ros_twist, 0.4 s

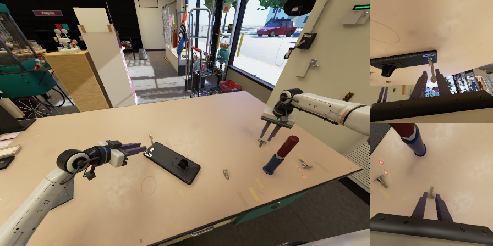R 506 -578 75, 4 -5 -100, 78 63 0, 28. L 578 91 105, 55 -59 -59, 73 68 0, 28. Base. Head -14 40. Camera 153 -21 575, 75 -19 -64, -25 -97 0

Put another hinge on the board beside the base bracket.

right_twist: {linear: {x: 0.008, y: -0.010, z: -0.083}, angular: {x: 0.00, y: 0.00, z: 0.00}}
right_gripper: {position: 0.028}
left_twist: {linear: {x: 0.000, y: 0.000, z: 0.000}, angular: {x: 0.00, y: 0.00, z: 0.00}}
left_gripper: {position: 0.028}
cmd_vel: {linear: {x: 0.000, y: 0.000}, angular: {z: 0.000}}
head: {pan: 0.00, tilt: 0.00}
